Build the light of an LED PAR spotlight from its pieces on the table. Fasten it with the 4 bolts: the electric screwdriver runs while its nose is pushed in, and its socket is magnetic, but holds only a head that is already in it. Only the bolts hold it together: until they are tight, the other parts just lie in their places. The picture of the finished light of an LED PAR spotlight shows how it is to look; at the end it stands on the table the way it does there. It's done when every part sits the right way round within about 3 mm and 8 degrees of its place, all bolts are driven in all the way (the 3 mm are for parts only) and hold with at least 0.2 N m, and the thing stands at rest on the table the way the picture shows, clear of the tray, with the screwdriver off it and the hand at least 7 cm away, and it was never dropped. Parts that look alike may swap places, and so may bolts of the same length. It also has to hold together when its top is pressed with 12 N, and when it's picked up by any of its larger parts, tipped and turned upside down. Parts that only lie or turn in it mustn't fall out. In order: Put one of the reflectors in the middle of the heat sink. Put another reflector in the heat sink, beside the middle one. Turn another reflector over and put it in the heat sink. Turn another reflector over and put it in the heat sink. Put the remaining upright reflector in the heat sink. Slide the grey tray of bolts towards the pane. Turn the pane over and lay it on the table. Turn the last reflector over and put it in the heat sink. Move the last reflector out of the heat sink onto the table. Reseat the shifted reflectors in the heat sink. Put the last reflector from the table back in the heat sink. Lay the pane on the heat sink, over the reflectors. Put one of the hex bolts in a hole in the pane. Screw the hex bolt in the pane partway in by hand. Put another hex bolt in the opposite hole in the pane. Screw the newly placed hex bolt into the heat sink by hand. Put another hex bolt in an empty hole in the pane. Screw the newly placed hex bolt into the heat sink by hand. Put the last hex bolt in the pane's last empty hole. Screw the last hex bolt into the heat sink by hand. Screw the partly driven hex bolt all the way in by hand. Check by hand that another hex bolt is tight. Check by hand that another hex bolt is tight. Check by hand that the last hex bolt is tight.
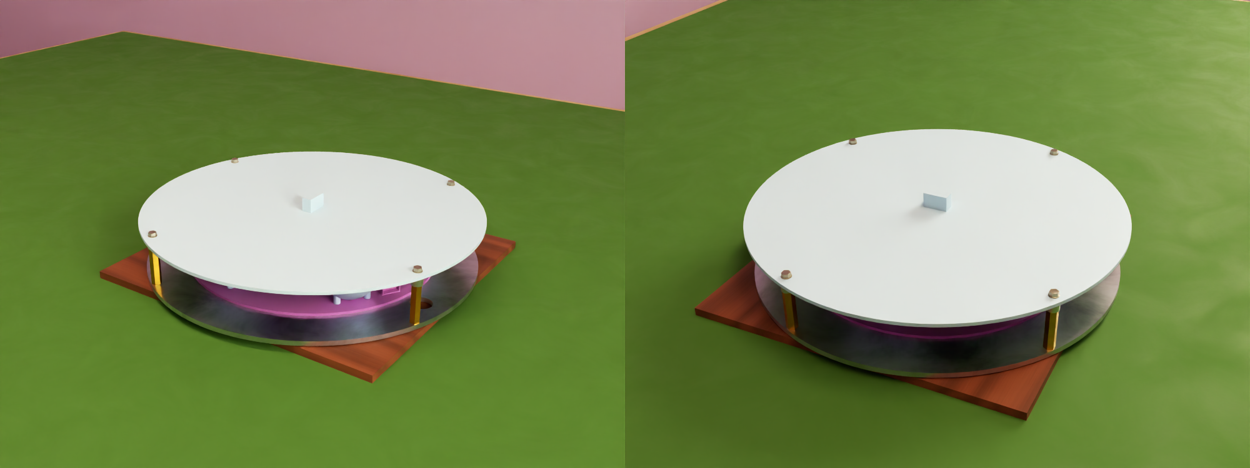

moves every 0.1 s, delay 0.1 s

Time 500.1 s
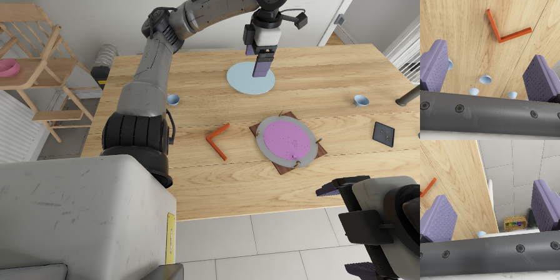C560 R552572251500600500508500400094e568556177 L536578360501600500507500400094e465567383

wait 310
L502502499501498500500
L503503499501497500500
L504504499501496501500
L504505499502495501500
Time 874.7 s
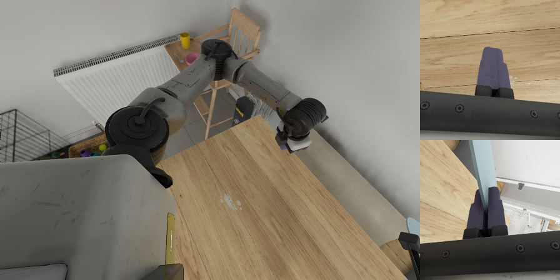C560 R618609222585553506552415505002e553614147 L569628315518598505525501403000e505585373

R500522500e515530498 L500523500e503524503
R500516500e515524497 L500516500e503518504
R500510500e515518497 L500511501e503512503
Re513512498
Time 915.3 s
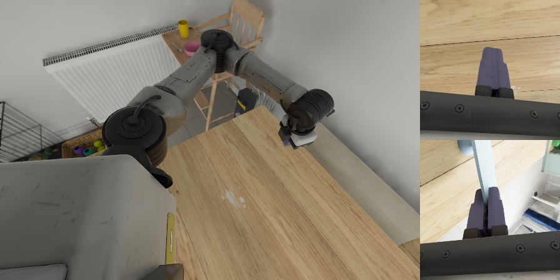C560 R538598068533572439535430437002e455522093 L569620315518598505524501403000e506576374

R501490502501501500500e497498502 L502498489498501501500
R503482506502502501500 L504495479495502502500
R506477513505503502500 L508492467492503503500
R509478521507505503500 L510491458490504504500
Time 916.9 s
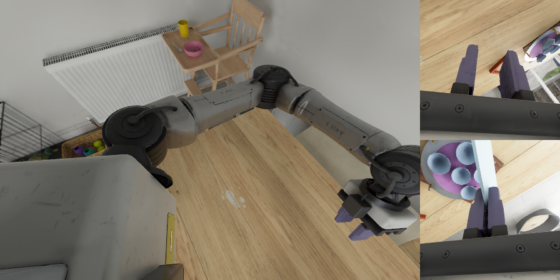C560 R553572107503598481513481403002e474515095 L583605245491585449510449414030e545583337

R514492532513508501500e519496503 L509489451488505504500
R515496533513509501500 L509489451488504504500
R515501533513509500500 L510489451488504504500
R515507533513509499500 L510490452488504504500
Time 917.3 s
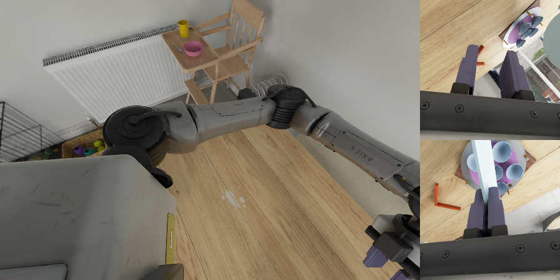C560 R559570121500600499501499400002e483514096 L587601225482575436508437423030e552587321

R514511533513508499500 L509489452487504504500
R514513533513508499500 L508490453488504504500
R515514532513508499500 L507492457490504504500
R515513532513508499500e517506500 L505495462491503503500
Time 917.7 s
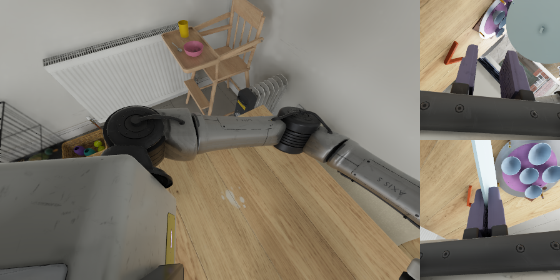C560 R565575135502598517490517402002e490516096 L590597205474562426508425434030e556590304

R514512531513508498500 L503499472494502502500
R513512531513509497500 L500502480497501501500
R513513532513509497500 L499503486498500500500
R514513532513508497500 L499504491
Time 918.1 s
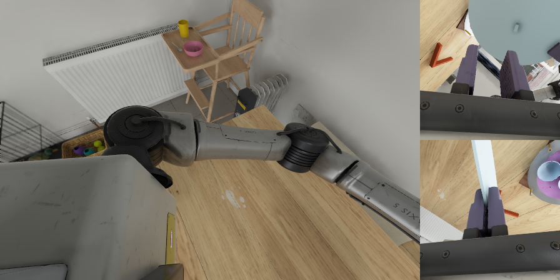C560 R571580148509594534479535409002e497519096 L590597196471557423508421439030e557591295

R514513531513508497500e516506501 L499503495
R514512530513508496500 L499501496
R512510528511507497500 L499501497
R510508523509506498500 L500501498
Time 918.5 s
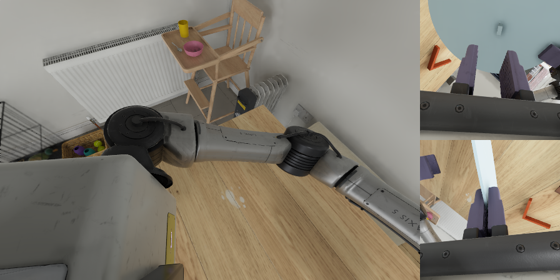C560 R576585160517586548472551419002e503521096 L590598194471557423508421439030e557592294

R506505514506504498500 L500501499
hold
R500500500
hold
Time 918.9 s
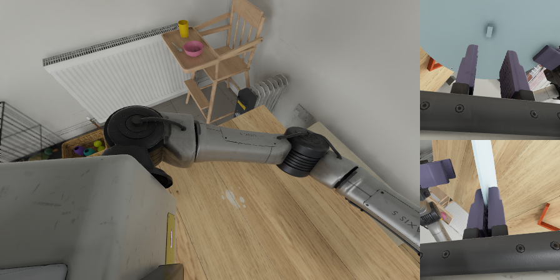C560 R578586164520583552470556422002e505522096 L590598194471557423508421439030e557592294

hold
hold
hold
R500500500501500500500
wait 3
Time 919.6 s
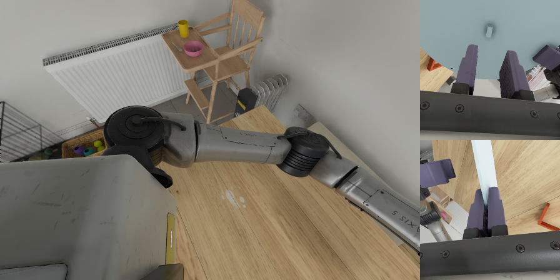C560 R578586164520583552470556423002e505522096 L590598194471557423508421439030e557592294

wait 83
L500501499500500500492
L497506492
L493512484
L490517477
L489519475
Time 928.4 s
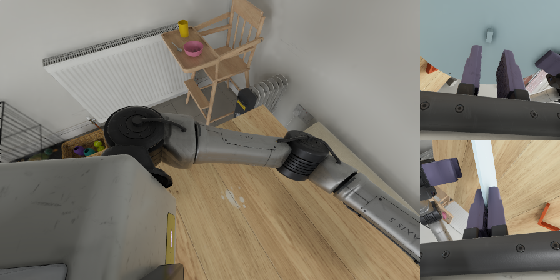C560 R578586164520583552470556423002e505522096 L587602188471557423508421439022e556594290

L491517479
L493512484
L496509489
L496506492
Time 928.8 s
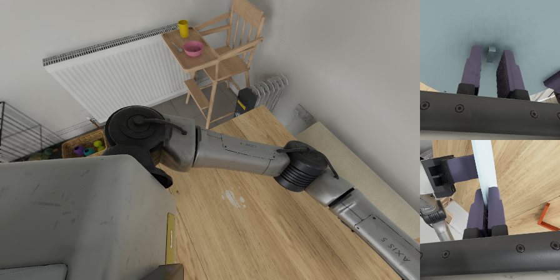C560 R578586164520583552470556423002e505522096 L584608181471557423508421439022e555597285

L498503495
L499502497
L499502497
L499502497
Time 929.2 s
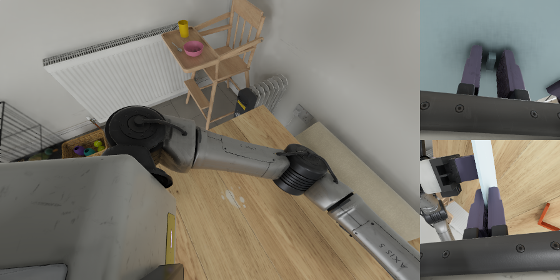C560 R578586164520583552470556423002e505522096 L583609179471557423508421439022e555598284

hold
hold
L500500500501499500478
hold
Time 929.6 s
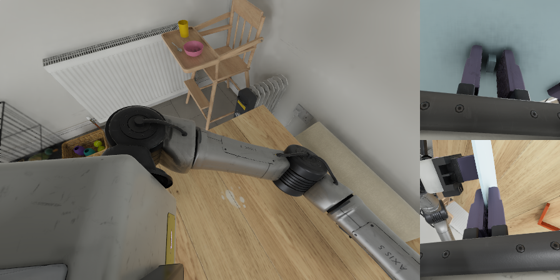C560 R578586164520583552470556423002e505522096 L583609179471557423508421439022e555597283

L500499500500500500500
hold
hold
hold
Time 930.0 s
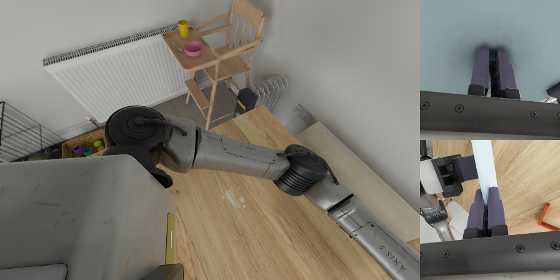C560 R578586164520583552470556423002e505522096 L583609179471557423508421439007e555597283

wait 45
R500499500500500500528
hold
hold
hold
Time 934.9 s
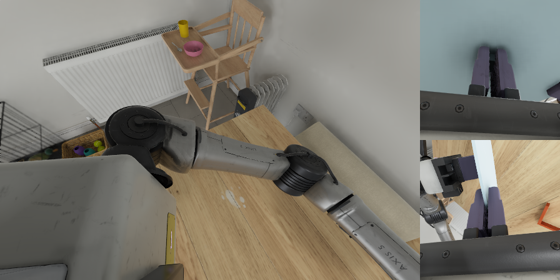C560 R578586164520583552470556423011e505522096 L583609179471557423509421439007e555597283

hold
hold
hold
R499495496 L501502502
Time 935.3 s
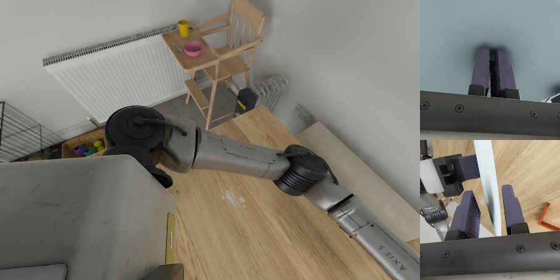C560 R578586164520583552470556423030e505522096 L583609179471557423508421439007e555597283

R497487490 L502506504
R496480486 L502509506
R494477486 L501510506
R496484490 L500512509504500499500
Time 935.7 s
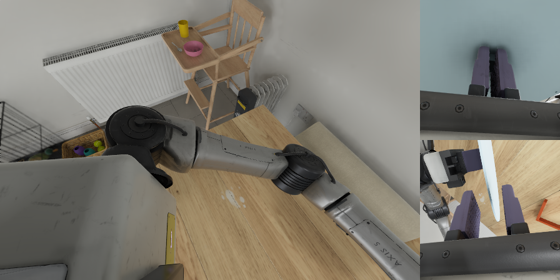C560 R576579159520583552470556423030e499523093 L584612181472557423508421439007e555599285

R499494496 L497515512509500497500
R502502501 L494520518516499494500
R502505504 L491526525521499492500
R502506504 L490529529525499491500
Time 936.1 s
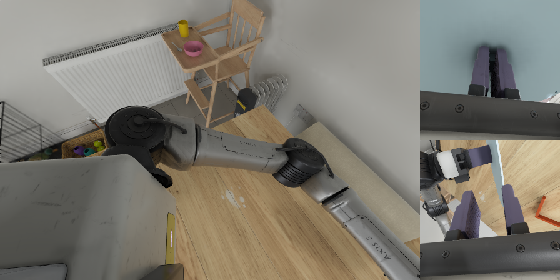C560 R576578158520583552470556423030e499523093 L582621188477573436504435424007e556596290

R502507505 L489531530526499491500
R503507505 L489532529527500491500
R503508506 L489532530527500492500
R503508506 L490531530526499491500
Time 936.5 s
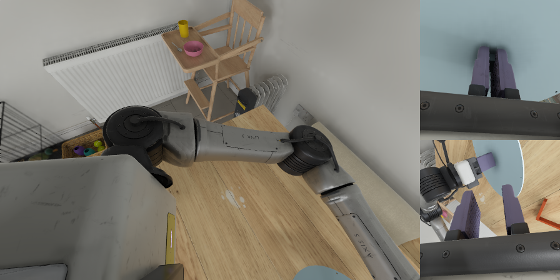C560 R577581161520583552470556423030e502523094 L577635200489594469498468405007e558589293

R504509506 L491530530525499491500
R504508506 L492532525521499493500
R503508505 L494534518515499495500
R502507504e506496504 L496532510508500497500
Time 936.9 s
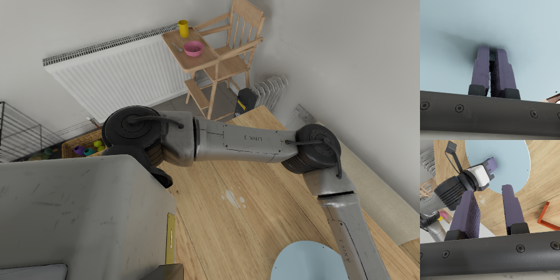C560 R579585163520583552470556423030e505523096 L574648211500600498498498400007e558587291

R502507503 L498526504
R502505503 L500518501501500500500
R502505502 L500514500
L499508500
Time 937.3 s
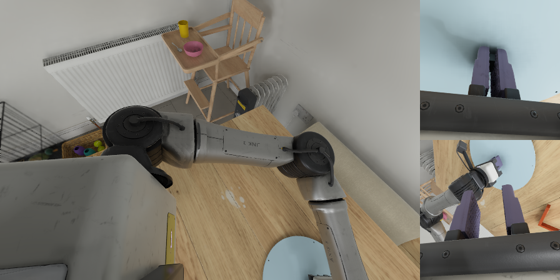C560 R579588164520583552470556423030e507522097 L574657212501600501497501400007e557591290

hold
R500500500
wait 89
R500501498500501500500
R503504490499503501500
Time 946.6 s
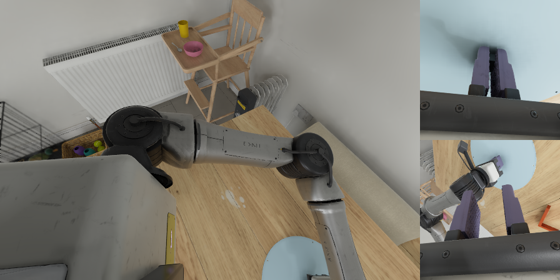C560 R579588164520583552470556423030e507522097 L573658212501600501498501400007e557592290

R507509476497508503500
R511515459495514504500e493505495
R512522441493520506500
R510528426492524507500e488511489
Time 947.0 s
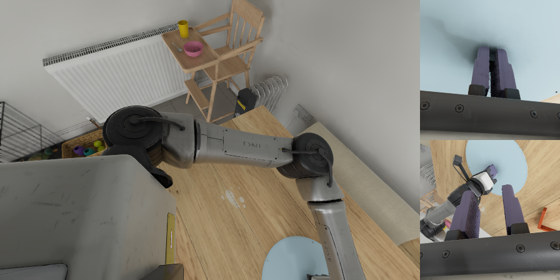C560 R583592152524586545457551425030e504524095 L573657212501600501498501400007e557591290

R505532412490528508500e486512488
R496538401488531510500e485514488
R486541396487533511500e485514489
R475542395486533512500e486514489
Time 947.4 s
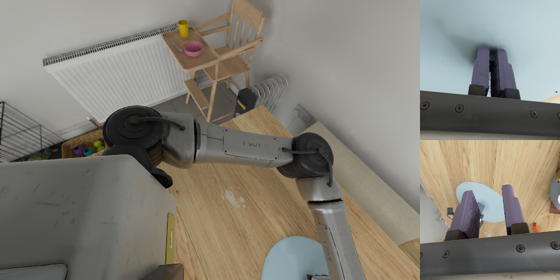C560 R583606115525594522424533444030e498530090 L573657212501600501498501400007e557591290

R466540398486532512500e487514490
R459537406486530512500e488514491
R456533418486527511500e489513492
R457527431487523509500e491511494
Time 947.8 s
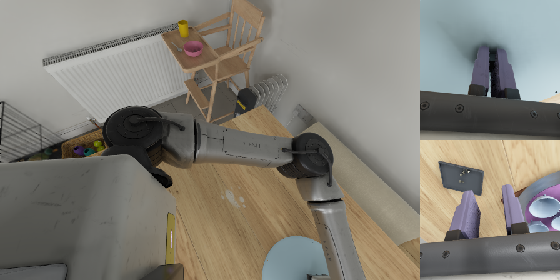C560 R569622076513599495403511479030e493536086 L573657212501600500498501400007e557591290

R463520447489518507500e493509496
R472513463492513506500
R483507478495507504500
R492503491
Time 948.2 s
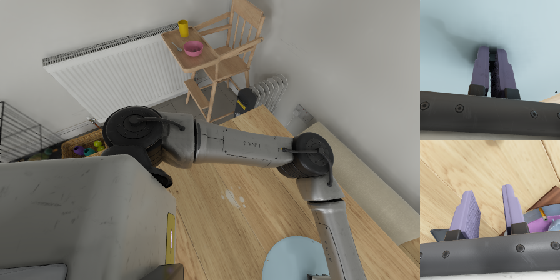C560 R556629056500598481400500501030e491539085 L574657212501600500498501400007e557591290

R498501498499501500500
hold
hold
hold
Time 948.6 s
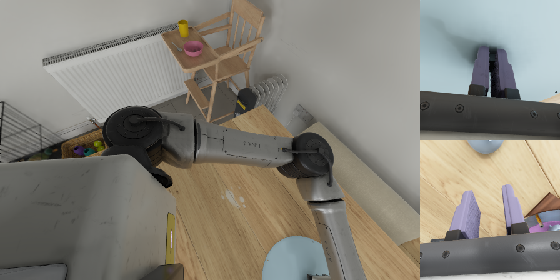C560 R555630055500598479400500502030e491539085 L574657212501600501498501400007e557591290

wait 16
L500502500500500500515
hold
hold
hold
hold
hold
hold
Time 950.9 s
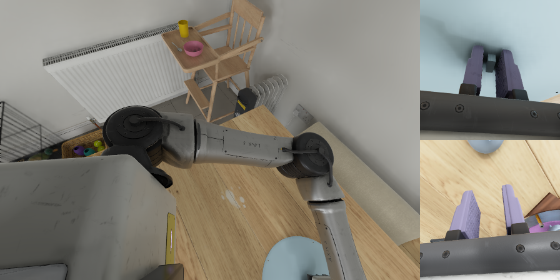C560 R555630055500598480400500502030e491539085 L574657212501600501498501400022e557591290

hold
R499504499500500500540 L499499499
R499512499500500501540 L500495499
R498521500500500501540 L500489499
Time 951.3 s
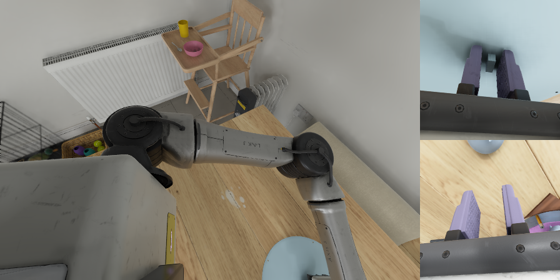C560 R555632055499598479400500502030e491540084 L573657212501600501498501400022e557591290

R499528501500500500540 L500484500
R500529501500500500540 L499483501
R500525501500500500540 L499485500
R500516501500500500539 L500490500
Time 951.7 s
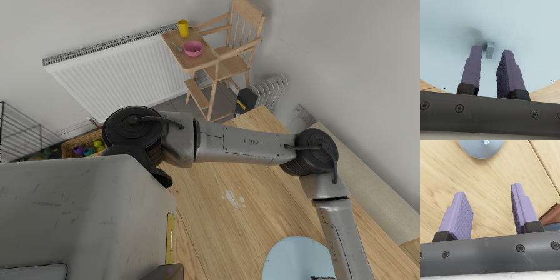C560 R554643055499598480400499502058e492549082 L573650212501600501498501400022e558587291

R500508500
hold
hold
L500500500
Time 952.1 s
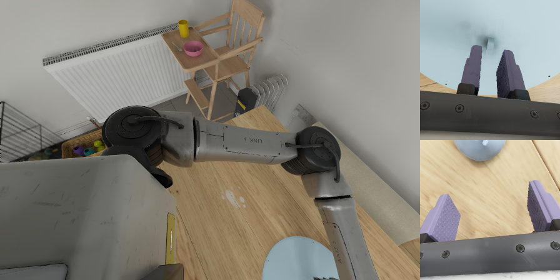C560 R554645055499598480400499502088e492551082 L573649212501600501498501400022e558587291

hold
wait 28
R500500494502499500500
R501500485505499500500
R501502473509500499500
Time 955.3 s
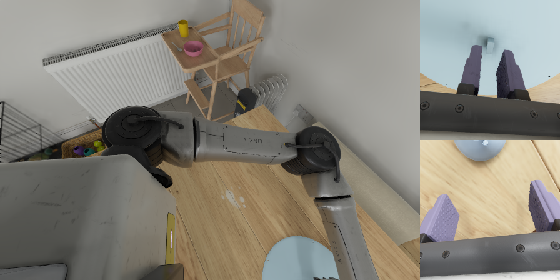C560 R554645053499598482400499502088e491553081 L573649212501600501498501400022e558587291

R502503465512500499500
R500510467511500499500
R498518475509500500500
R498523486505500500500
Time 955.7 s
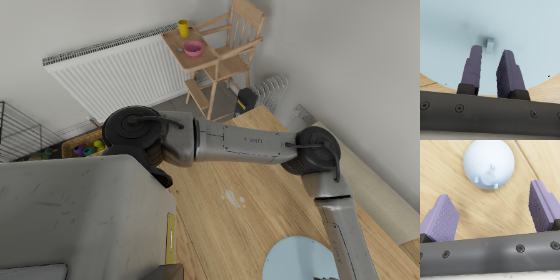C560 R554647040500600497400500502088e488576080 L573649212501600500498500400022e558587291

R500521495
R502513498
R501509499
R500507500
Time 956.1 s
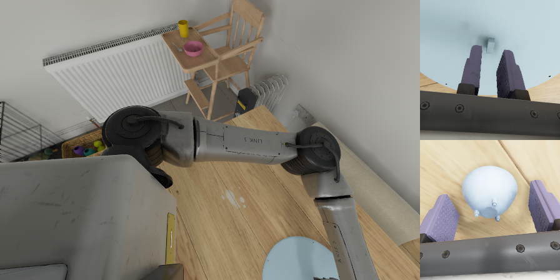C560 R554654038500600500400500501088e489586081 L573649212501600501498501400022e558587291

R500506500
R501504499
R500503499
R500502500
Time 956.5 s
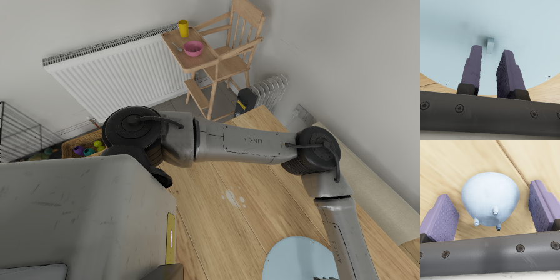C560 R554657038500600500400500501088e490588082 L573649212501600501498501400022e558587291

hold
R500501500500500500475
hold
hold
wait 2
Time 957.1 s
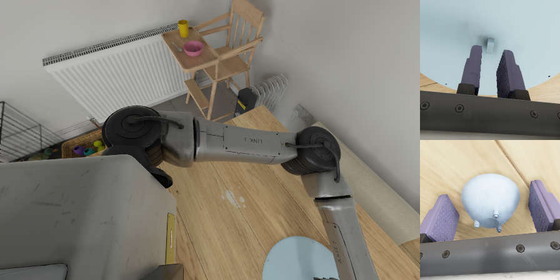C560 R554657038500600500400500502082e490588082 L573649212501600501498501400022e558587291

hold
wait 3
R500501500500500500495
hold
hold
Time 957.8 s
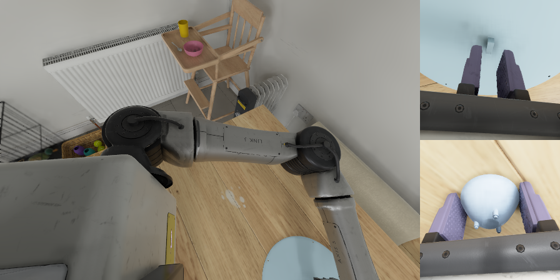C560 R554657038500600500400500501066e490588082 L573649212501600501498501400022e558587291

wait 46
R500498501 L500499500500501500540
R501489502 L501497499498502498540
R504477505501498500500 L503494498495503496540
R510467514505495499500 L506492497492504495540
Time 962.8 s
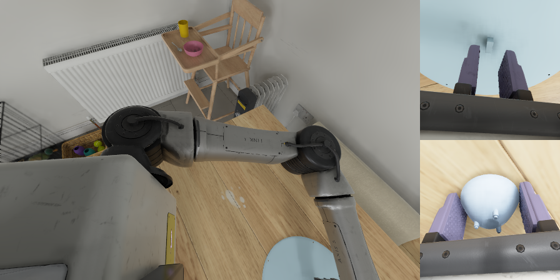C560 R555653039500600500400500501066e489584081 L574648212504600497495497400036e558586292

R518466525508491499500 L507490497490506494540
R524472535511487499500 L508488496488507492540
R527479541514484498500 L508486495487508491534
R528482544515483498500 L508485495486508490500
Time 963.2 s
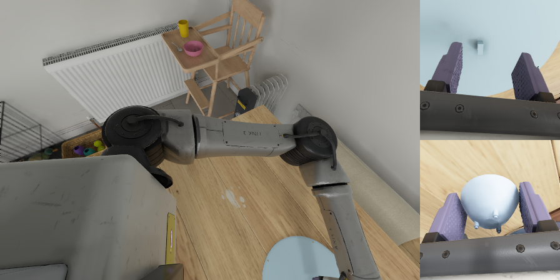C560 R564641051501599515401503484066e492584081 L577643210513597480485482403072e558586299

R528482543514483498500 L508485495486508490500
R528484544514483498500 L508485496486508491500
R528485544515483498500 L508485496486508491500
R528485544515483498500 L508484496485508490500
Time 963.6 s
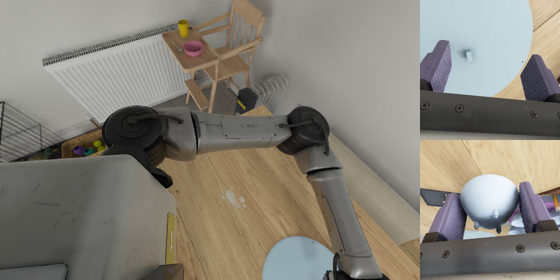C560 R575634069498594534408512462066e502592086 L580637208522589460470467411088e556587307

R528484544514483498500e534510516 L508484495485508490500
R528483543514483498500e534500515 L508483496486508490500
R528482543514483498500e534494514 L508484496486507489500
R527483543514483498500e533491514 L508484496486506489500
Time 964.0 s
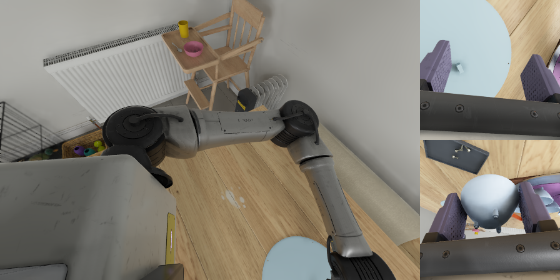C560 R587627087490585551421524444066e516594092 L583630206529574440455455423088e554590314

R525483545514483497500e531490515 L507483495487506488500
R522482546515484496500e526492514 L508482495487506488500
R517481548516486494500e518494511 L508483495486506487500
R510482549517488493500 L507484496487505487500
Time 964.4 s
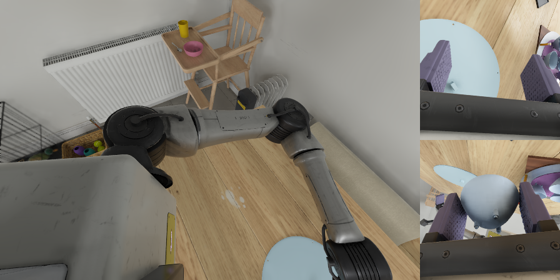C560 R596619106481574565437541434066e526591097 L587623204534556424440450437088e552593318

R504483551517488492500e502506503 L506483496487504487500
R502486551517489491500 L508483496487503487500
R502484552517489491500 L508482497487503486500
R502483552518489491500 L509481496487502486500
